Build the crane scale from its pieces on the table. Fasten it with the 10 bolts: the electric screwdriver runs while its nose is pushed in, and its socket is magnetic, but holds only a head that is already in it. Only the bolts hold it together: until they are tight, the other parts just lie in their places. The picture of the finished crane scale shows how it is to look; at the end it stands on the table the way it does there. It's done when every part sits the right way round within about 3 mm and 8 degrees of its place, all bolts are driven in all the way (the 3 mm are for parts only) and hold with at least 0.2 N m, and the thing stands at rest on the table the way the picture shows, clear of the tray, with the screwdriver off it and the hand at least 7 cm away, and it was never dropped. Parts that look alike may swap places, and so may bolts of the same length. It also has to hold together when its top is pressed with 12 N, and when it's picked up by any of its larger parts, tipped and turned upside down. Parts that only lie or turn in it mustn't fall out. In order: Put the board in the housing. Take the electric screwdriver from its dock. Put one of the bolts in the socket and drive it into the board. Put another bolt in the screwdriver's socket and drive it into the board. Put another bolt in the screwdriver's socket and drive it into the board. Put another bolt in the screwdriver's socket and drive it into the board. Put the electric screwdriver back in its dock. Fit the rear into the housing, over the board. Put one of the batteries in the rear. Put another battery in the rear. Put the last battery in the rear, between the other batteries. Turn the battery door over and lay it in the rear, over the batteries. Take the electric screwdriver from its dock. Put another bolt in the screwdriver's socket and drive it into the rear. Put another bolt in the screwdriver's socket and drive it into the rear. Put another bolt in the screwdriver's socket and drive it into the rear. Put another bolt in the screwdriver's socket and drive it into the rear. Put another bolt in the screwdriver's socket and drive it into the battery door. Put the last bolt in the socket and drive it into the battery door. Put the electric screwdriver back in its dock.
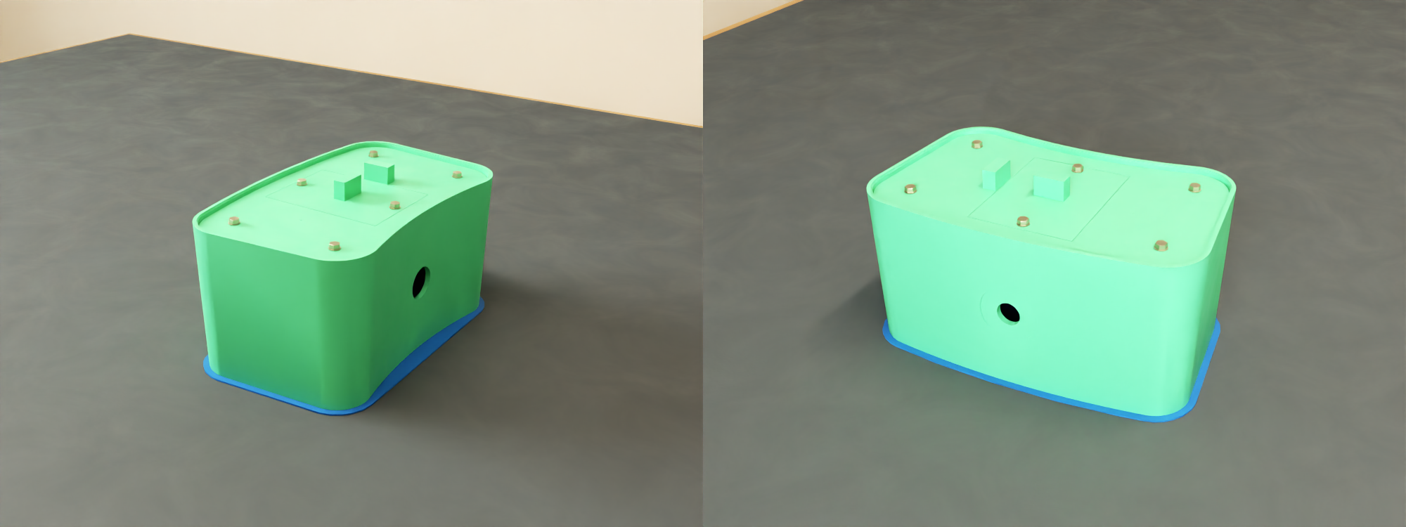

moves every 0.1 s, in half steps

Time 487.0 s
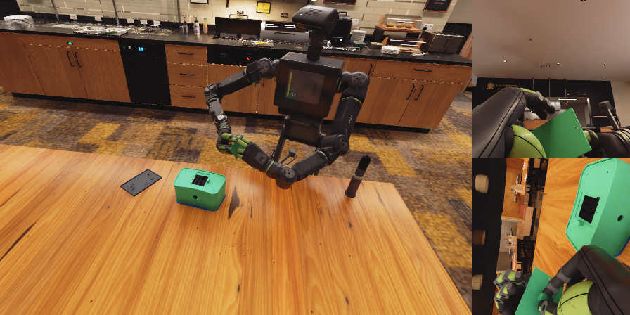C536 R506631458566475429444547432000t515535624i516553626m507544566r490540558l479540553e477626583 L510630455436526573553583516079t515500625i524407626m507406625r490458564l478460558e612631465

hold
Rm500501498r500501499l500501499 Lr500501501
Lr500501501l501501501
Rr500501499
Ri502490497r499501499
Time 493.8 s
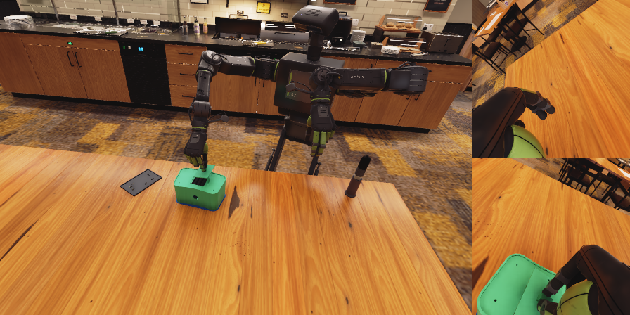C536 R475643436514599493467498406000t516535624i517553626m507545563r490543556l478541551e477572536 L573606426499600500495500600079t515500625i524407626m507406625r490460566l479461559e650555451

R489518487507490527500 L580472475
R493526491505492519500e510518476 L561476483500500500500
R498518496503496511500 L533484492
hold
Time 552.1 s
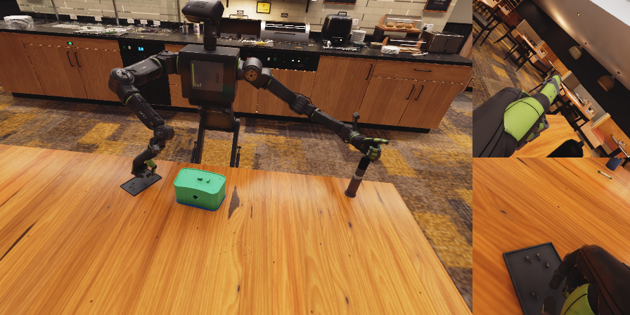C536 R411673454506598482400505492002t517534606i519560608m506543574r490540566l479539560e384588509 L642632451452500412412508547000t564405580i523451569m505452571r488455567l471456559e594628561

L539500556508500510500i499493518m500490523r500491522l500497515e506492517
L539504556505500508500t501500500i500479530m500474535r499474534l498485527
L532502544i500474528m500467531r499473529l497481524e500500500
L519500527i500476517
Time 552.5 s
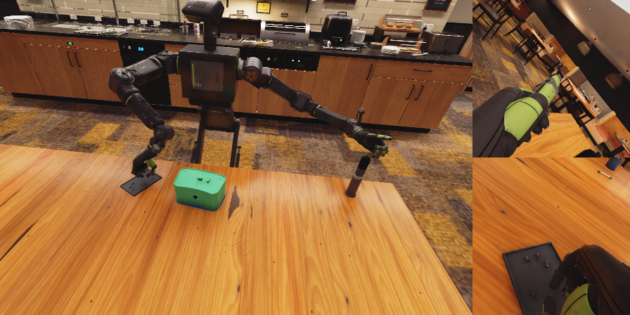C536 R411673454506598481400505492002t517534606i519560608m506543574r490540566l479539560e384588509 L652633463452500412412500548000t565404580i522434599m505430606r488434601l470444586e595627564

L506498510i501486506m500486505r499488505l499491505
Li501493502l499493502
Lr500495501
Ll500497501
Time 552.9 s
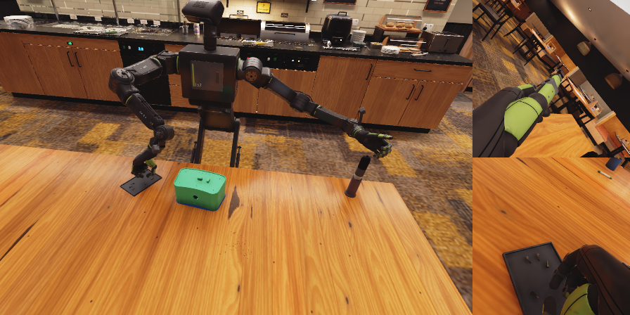C536 R411673454506598482400505492002t517534606i519560608m506543574r490540566l479539560e384588509 L653633464452500412412500548000t565404580i523420605m505416611r487422606l468432591e595627564

Lr500499500
L500496504502500501500
L501496505503500499500
L502496508503500499500
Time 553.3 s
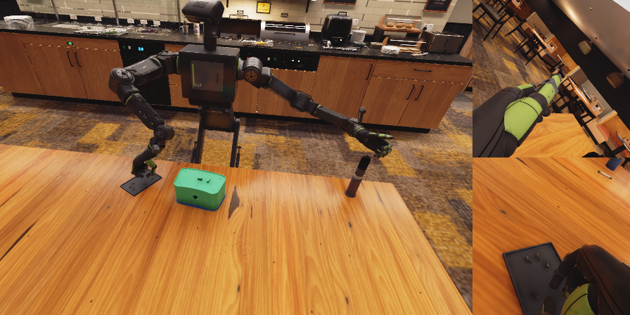C536 R411673454506598482400505492002t517534606i519560608m506543574r490540566l479539560e384588509 L653633465452501412412500548000t565404580i523420605m505416611r487421606l469432591e595627564

L505496512503500499500
L508494514505498499500e502498504
L510494515507498500500
L510494518507498500500
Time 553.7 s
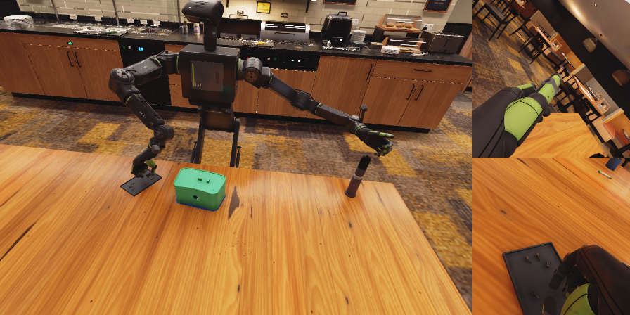C536 R411673454506598482400505492002t517534606i519560608m506543574r490540566l479539560e384588509 L655633467453506412412498547000t565404580i523420605m505416611r487421606l469432591e596626566

L513492522508498498500
L515492523511498497500
L516490524513496498500
L518488525513496498500e509482512
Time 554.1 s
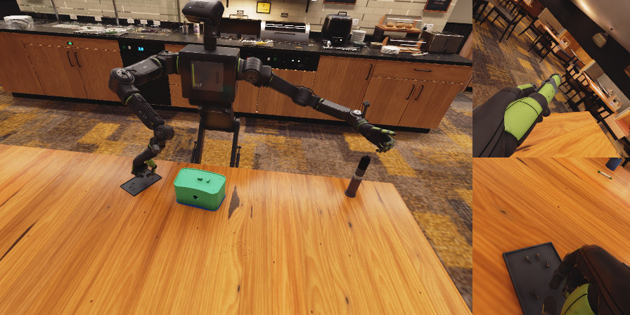C536 R411673454506598482400505492002t517534606i519560608m506543574r490540566l479539560e384588509 L659633471455513411411496545000t565404580i523420605m505416611r487421606l469432591e598621570

L521486524514496496500
L521484524515496498500
L519482523516496496500
L517480522516496496500e509472508
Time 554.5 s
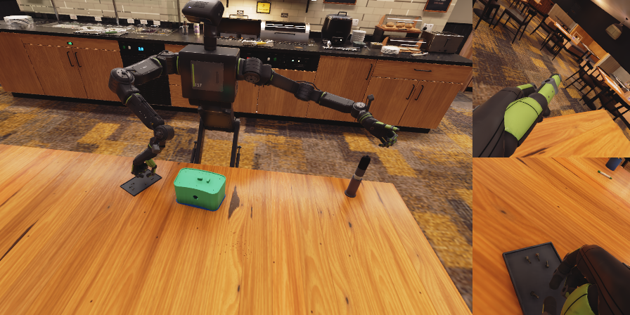C536 R411673454506598481400505492002t517534606i519560608m506543574r490540566l479539560e384588509 L665630477459526413409492541000t565404580i523420605m505416611r487421606l469432591e600615573

L517478519516496496500
L516476516516494496500
L516476512519494495500
L515474509519494495500
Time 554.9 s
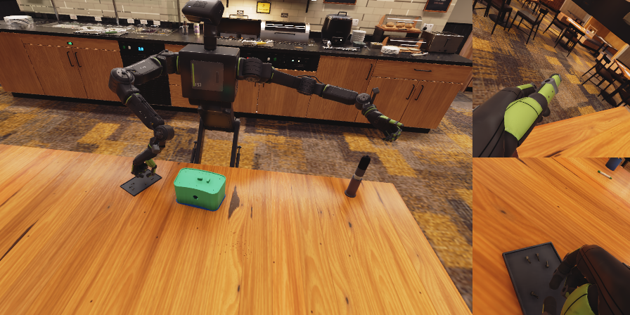C536 R411673454506598481400505492002t517534606i519560608m506543574r490540566l479539560e384588509 L669626480463539415407490536000t565404580i523420605m505416611r487421606l469432591e602608575

L513472505519494495500
L509474501520494493500
L506474494518494492500
L504476489518494492500
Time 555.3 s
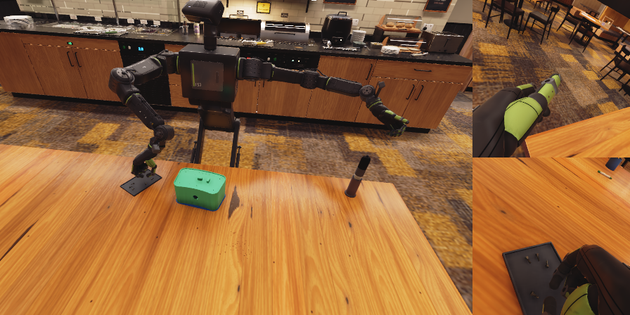C536 R411673454506598481400505492002t517534606i519560608m506543574r490540566l479539560e384588509 L672621479470553421405490530000t565404580i523420605m505416611r487421606l469432591e604598575

L502480485518494492500
L497482477518494492500
L493486473518494492500e505464475
L489492468517496494500
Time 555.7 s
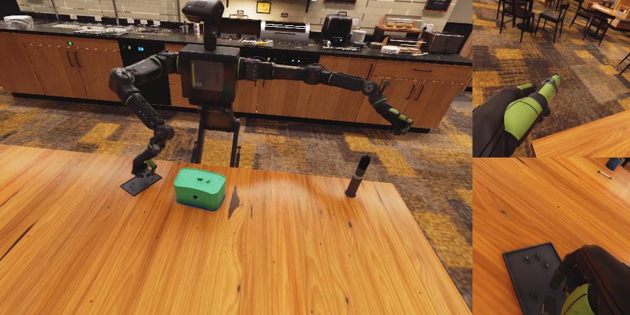C536 R411673454506598481400505492002t517534606i519560608m506543574r490540566l479539560e384588509 L672619474476565428403491524000t565404580i523420605m505416611r487421606l469432591e606591571

L485500466517496494500e502470469
L483506462516494493500
L480514460516496493500
L475522460516496493500e499486462
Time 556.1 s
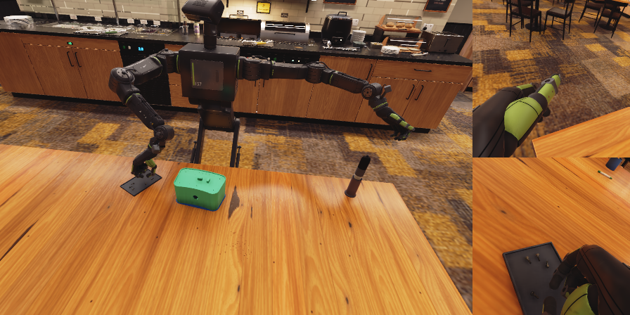C536 R411673454506598482400505492002t517534606i519560608m506543574r490540566l479539560e384587509 L668623465481575436402493520000t565404580i523420605m505416611r487421606l469432591e606586563

L472530460513496494500
L472534458511500490500
L470526452509512477500
L462512443504528463500
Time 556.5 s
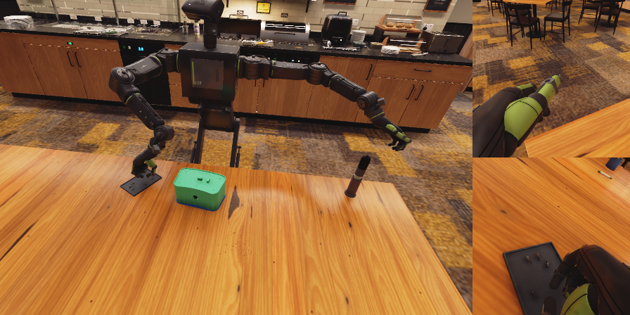C536 R411673454506598482400505492002t517534606i519560608m506543574r490540566l479539560e385587509 L662630455489581443403504525000t565404580i523420605m505416611r487421606l469432591e605585556

L445508423500546449500
L425514402497564438500e492526458
L412516394493570433500e489542452
Re500502500 L406514403488566430500e486546452
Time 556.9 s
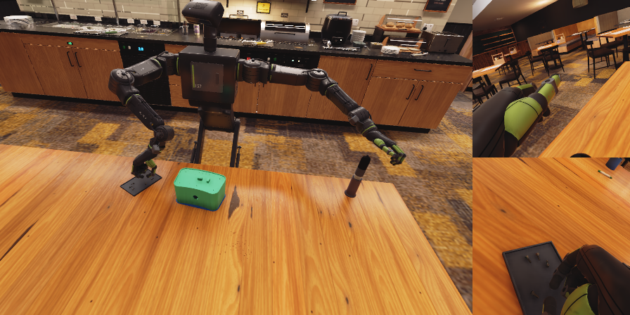C536 R411673454506598482400505492002t517534606i519560608m506543574r490540566l479539560e384589509 L646634433501582443438545564000t565404580i523420605m505416611r487421606l469432591e604590547

L408506415478554438500e484544456
L434504447473530475500e486540469
Re504498498 L471504483473508514500e490532489
L489498503475500534500e493526500
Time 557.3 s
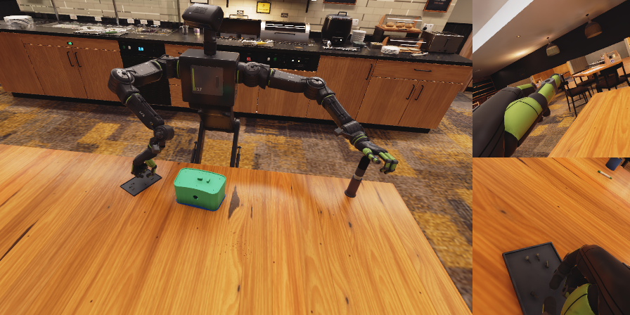C536 R411673454506598482400505492002t517534606i519560608m506543574r490540566l479539560e384588509 L635634422500571429458564564000t565404580i523420605m505416611r487421606l469432591e602598542

Re504498498 L496504514478498538500
L502512520477496542500e493532508
Re500506500 L501512522481498540500e494532510
L510502527483500536500e495522513
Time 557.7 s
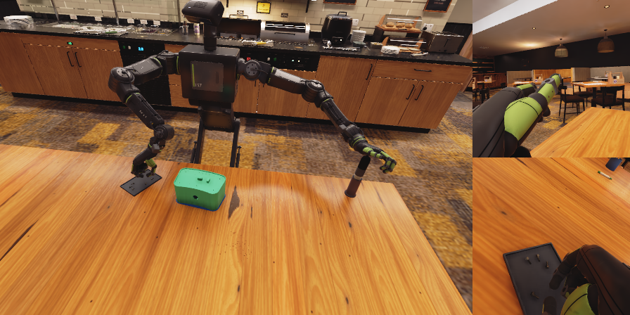C536 R411672454506598481400505492002t517534606i519560608m506543574r490540566l479539560e384587509 L634635425482557419440558554000t565404580i523420605m505416611r487421606l469432591e601602544

L508510530484500535500
R499498502 L510504534484500535500e500520516
L513502538485500533500t501501500e500522519
L514504539488502532500t499500500e499520521
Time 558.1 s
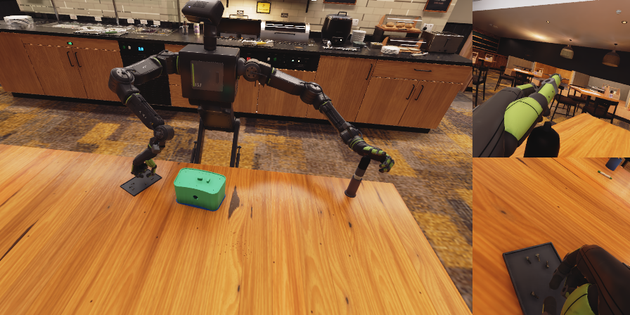C536 R411673454506598481400505492002t517534606i519560608m506543574r490540566l479539560e384587509 L637636431469540414426547549000t565404580i523420605m505416611r487421606l469432591e601607548

L516502540489502531500
L517500542490502529500t499500500e501512522
L518498543491502527500e500514523
L518500543492502525500e499510521
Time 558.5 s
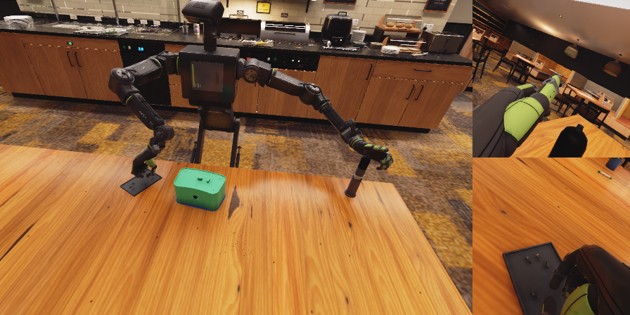C536 R411673454506598481400505492002t517534606i519560608m506543574r490540566l479539560e384588509 L641637441459524412417531547000t564404580i523420605m505416611r487421606l469432591e602609553

L518496543493502524500e499506521
L518496543494502522500
L517496542495502520500e501504522
L516492540495502520500
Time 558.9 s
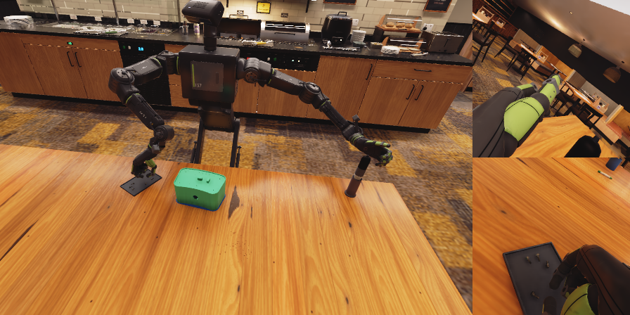C536 R411673454506598482400505492002t517534606i519560608m506543574r490540566l479539560e384588509 L646637450455514412414518547000t564404580i523420605m505416611r487421606l469432591e602610557

L516494540496500519500e500504519
L515490537498500515500
L512494535498502515500e500502516
L509492531496502514500
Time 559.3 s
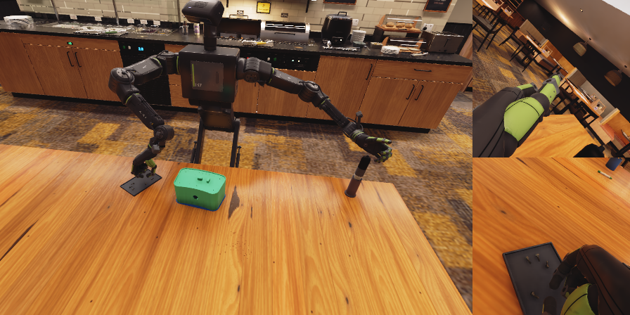C536 R411673454506598482400505492002t517534606i519560608m506543574r490540566l479539560e384588509 L649635457453506412412508547000t564404580i523420605m505416611r487421606l469432591e602610562

L510492529497502512500
L508492526499502509500e499500509
L507492523499500509500
L507494520499500506500
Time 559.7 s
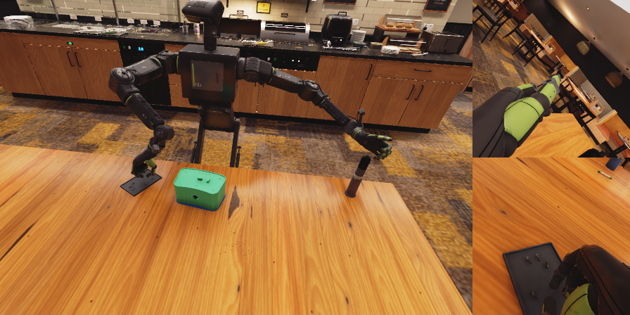C536 R411673454506598482400505492002t517534606i519560608m506543574r490540566l479539560e384587509 L652634462452502412412502548000t564404580i523420605m505416611r487421606l469432591e602610565

L504494516500500504500
L503492511500500504500
L500494507
hold
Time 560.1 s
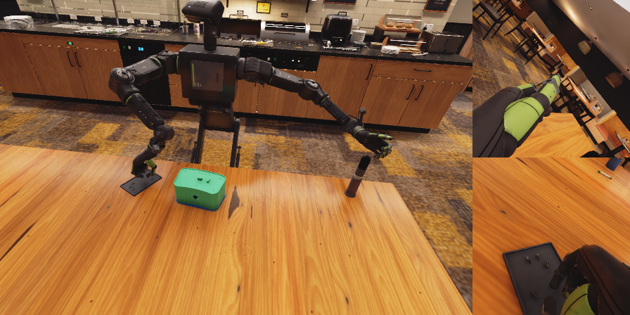C536 R411673454506598482400505492002t517534606i519560608m506543574r490540566l479539560e384587509 L653634464452501412412500548000t564404580i523420605m505416611r487421606l469432591e603609565

L497496505
hold
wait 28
L497496501
L495496497
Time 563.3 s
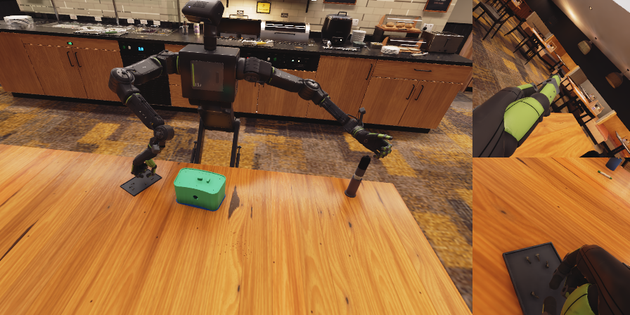C536 R411673454506598482400505492002t517534606i519560608m506543574r490540566l479539560e384587509 L653634464452501412412500548000t564404580i523420605m505416611r487421606l469432591e603609566

L492496493
L490494489499502502500
L488494488
L489494487498500499500
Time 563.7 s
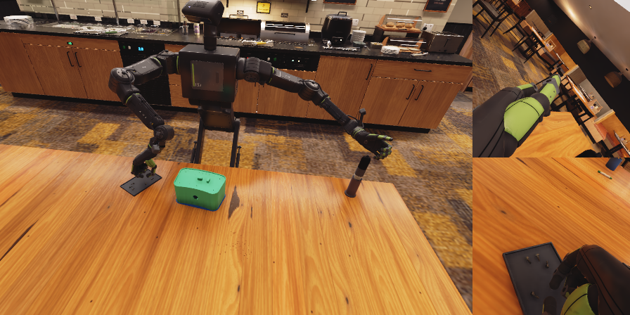C536 R411673454506598482400505492002t517534606i519560608m506543574r490540566l479539560e384587509 L651634462451500413413499549000t564404580i523420605m505416611r487421606l469432591e603609564

L490496489
L491496492
L491496495
hold
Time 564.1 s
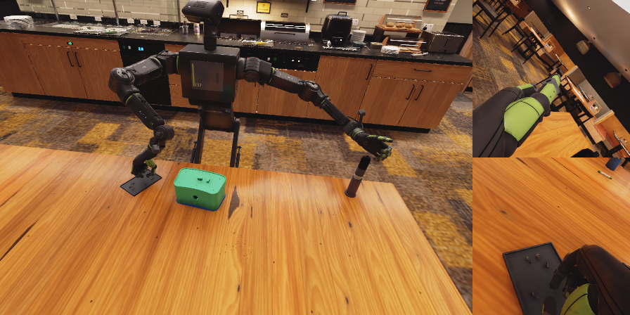C536 R411673454506598482400505492002t517534606i519560608m506543574r490540566l479539560e384587509 L650633459452500413413500548000t564404580i523420605m505416611r487421606l469432591e602610563

hold
hold
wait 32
L496494495498500499500
L489492475493500491500
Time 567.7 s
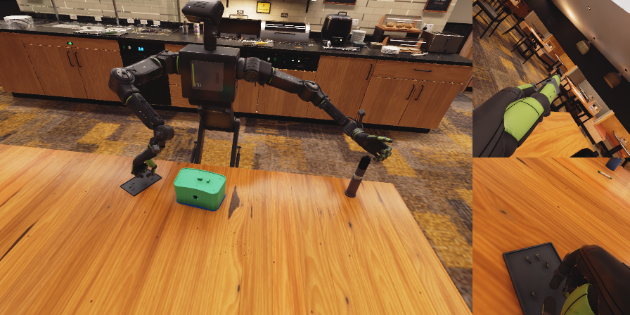C536 R411673454506598481400505492002t517534606i519560608m506543574r490540566l479539560e384587509 L650633458452499413413500548000t564404580i523420605m505416611r487421606l469432591e602610563

L484488456490500485500
L482486448490500482500
L478488447490500482500
L472490449489500487500
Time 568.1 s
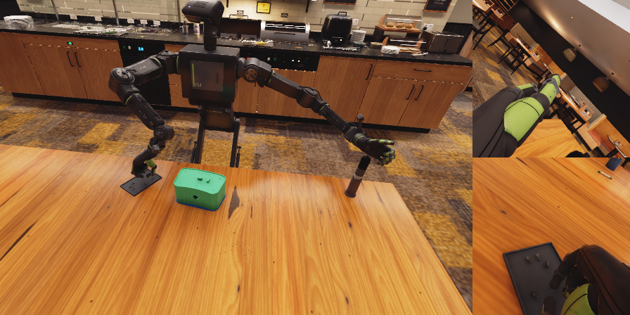C536 R411673454506598482400505492002t517534606i519560608m506543574r490540566l479539560e384587509 L646632447451499413414515548000t564404580i523420605m505416611r487421606l469432591e599616552

L466492452493498491500
L460496458498498496500
L454500464
L450502466
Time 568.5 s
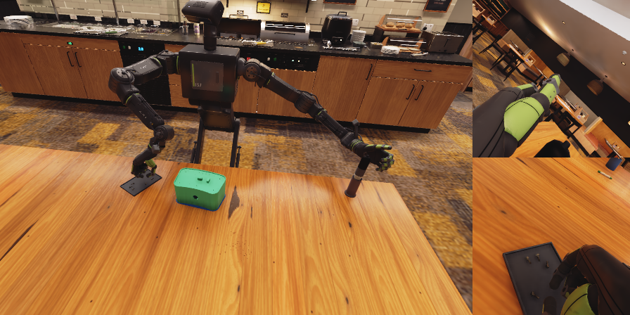C536 R411673454506598482400505492002t517534606i519560608m506543574r490540566l479539560e384587509 L638631437451498413414520547000t564404580i523420605m505416611r487421606l469432591e596620547

L451502473
L452502488
L461504500
L479500504
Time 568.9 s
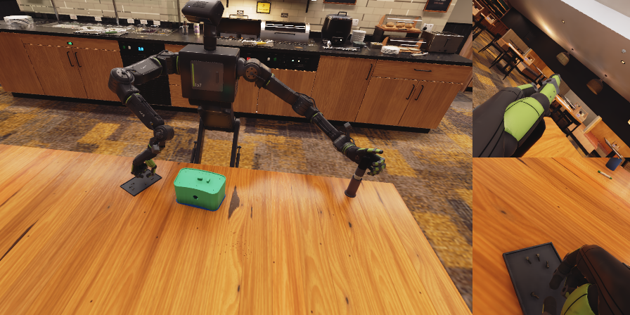C536 R411673454506598482400505492002t517534606i519560608m506543574r490540566l479539560e384587509 L628633433452498412414520547000t564404580i523420605m505416611r487421606l469432591e594625550

hold
hold
hold
L498496503
L494496506499500497500
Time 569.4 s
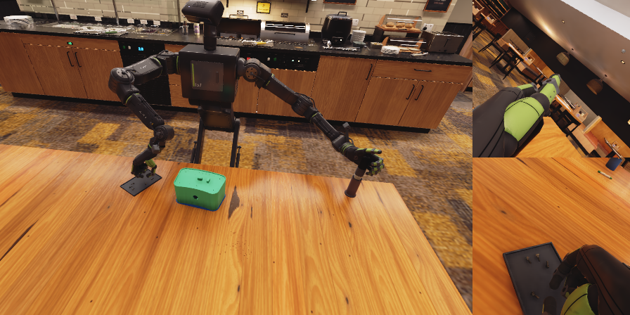C536 R411673454506598482400505492002t517534606i519560608m506543574r490540566l479539560e384587509 L627633433452498413414520547000t564404580i523420605m505416611r487421606l469432591e594625550

L493498508
L493500508
L492498509
L492498509
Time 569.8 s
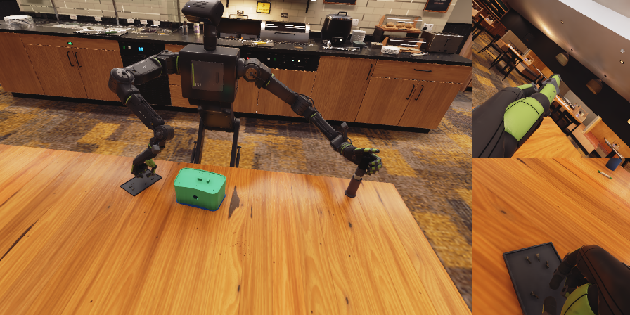C536 R411673454506598482400505492002t517534606i519560608m506543574r490540566l479539560e384587509 L626633434452498413414521547000t564404580i523420605m505416611r487421606l469432591e594626552

L492498509
L490498508
L490500508
L492498509
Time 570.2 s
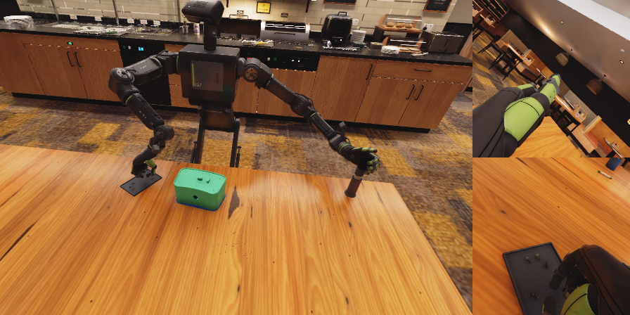C536 R411673454506598482400505492002t517534606i519560608m506543574r490540566l479539560e384587509 L624634436452498413414521547000t564404580i523420605m505416611r487421606l469431591e594627554

L490498508
L490500508
L499496502l499501499
L502496501
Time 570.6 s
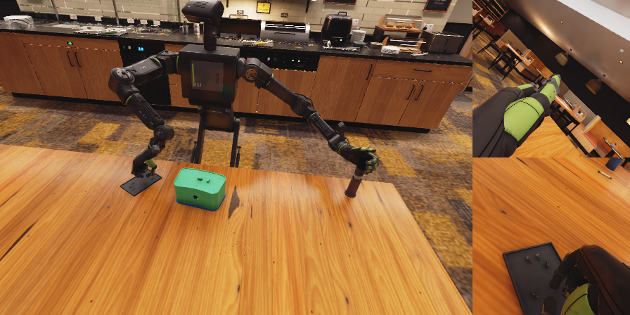C536 R411673454506598482400505492002t517534606i519560608m506543574r490540566l479539560e384587509 L624634436451498413414521547000t564404580i523420605m505416611r487421606l469430592e594627555

Ll499502499
hold
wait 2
Li499512493m500514493r501513493
L499498502i499513493m500514492r501514492l500501500
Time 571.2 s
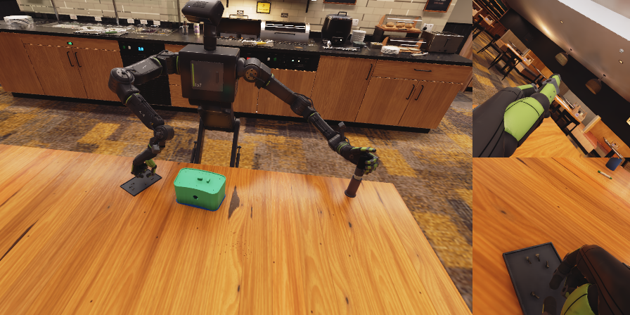C536 R411673454506598482400505492002t517534606i519560608m506543574r490540566l479539560e384587509 L624634436451498413414521547000t564404580i523426601m505424607r487429602l468431591e594627555

L498498499i499512492m500514492r501513492
L497496498i500511491m500511490r500511490
L495496497i500509491m500510490r500510490
L495496497i500508490m500509489r500508489
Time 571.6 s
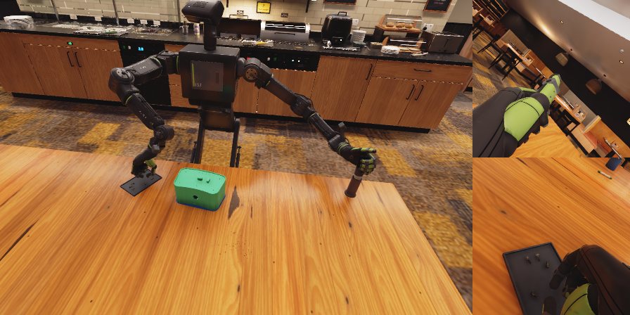C536 R411673454506598482400505492002t517534606i519560608m506543574r490540566l479539560e384587509 L624634435451498413414521547000t564404580i522440590m505439595r488443590l468432591e594627554

L495498497i500499501m500507489r500499502
L496496500m500507489
L495496501i500501499m500504494r500501499l501504496
L496496500i500501498m500501499r500501498l501505496
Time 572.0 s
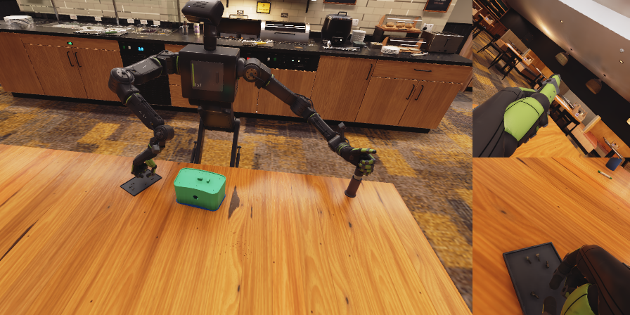C536 R411673454506598482400505492002t517534606i519560608m506543574r490540566l479539560e384587509 L623634434451498413414521547000t564404580i522440590m505445586r488443590l469434589e594627553

Lt498499500i500502498m500501499r500502498
Lt496498500i500502498m500501498r500502498l500503498
Lt495497499i500502497r500502497l500504498
Lt495498499i500503497r500502497l500504498
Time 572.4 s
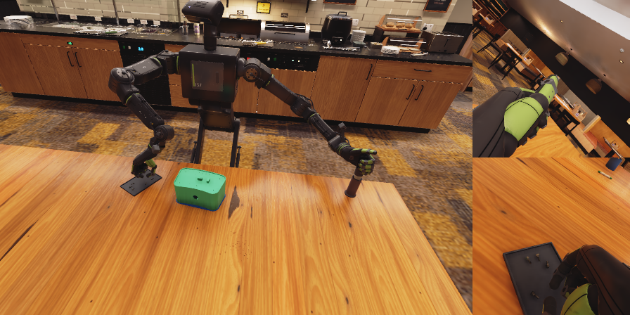C536 R411673454506598482400505492002t517534606i519560608m506543574r490540566l479539560e384587509 L623634434451498413414521547000t560402579i522441587m505445586r488445588l469439586e594627553

Lt496498499i500502497m500501497r500502497l501503498
Lt496499499m500501497
Lt497499499i500502498m500501497
Li500502498m500501497r500501498
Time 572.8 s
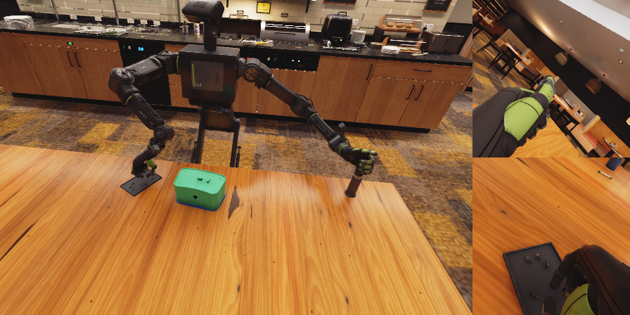C536 R411673454506598482400505492002t517534606i519560608m506543574r490540566l479539560e384587509 L623634433451498413414521547000t556401578i522443586m505446586r488447586l470440585e594627553

Lt499499500m500501497r500501498l500501499
Li500502498m500501497r500501498
L499496502501498503500t499500500m500501497r500501498l500501499
L503496499503498506500i500502498m500501497
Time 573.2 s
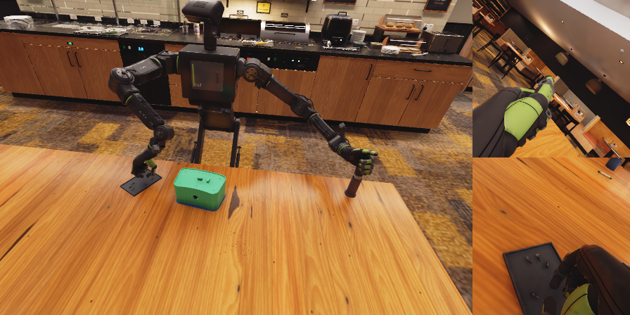C536 R411673454506598482400505492002t517534606i519560608m506543574r490540566l479539560e384587509 L623634433451497413414519547000t555400578i523444585m505448585r488448585l469441584e594627553

L505494499503498506500i500502498m500501497r500501498
L505492499i500501498m500501497r500501498
L504480500i500501498m500501497r500501498l500501499
L502462501m500501497r500501498
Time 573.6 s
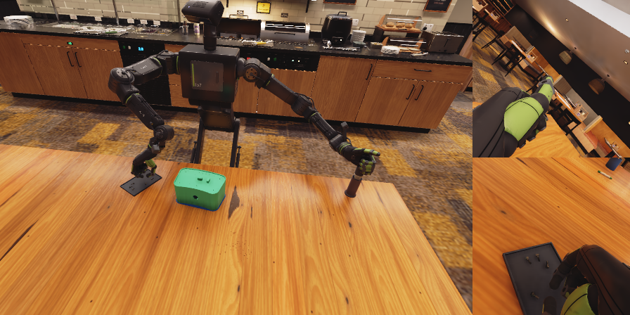C536 R411673454506598482400505492002t517534606i519560608m506543574r490540566l479539560e384587509 L625632432452497412413516547000t554400578i522445585m505449584r488449584l469442584e594626552

L501436503i500501498m500501497r500501498
L500420504i500501498m500501497r500501498l500501499
L498412503501500498500m500501497r500501498
L498414503i500501498m500501497r500501498
